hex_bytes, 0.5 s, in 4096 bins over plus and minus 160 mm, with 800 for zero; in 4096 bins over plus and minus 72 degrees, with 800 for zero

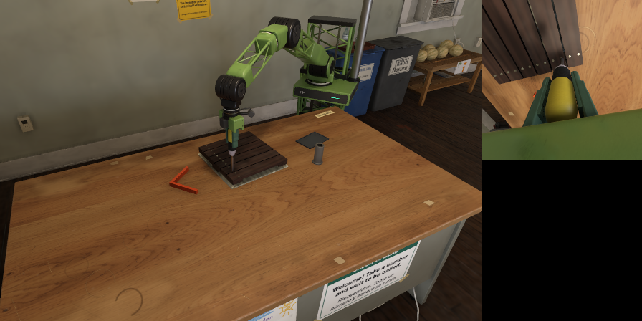R -40 706 1162, 0 100 0, 54 1 -84, 33. Base. Camera 876, 0 56 83, 100 1 0

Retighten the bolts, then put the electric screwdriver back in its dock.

8007FE84C800800800FF4800800800
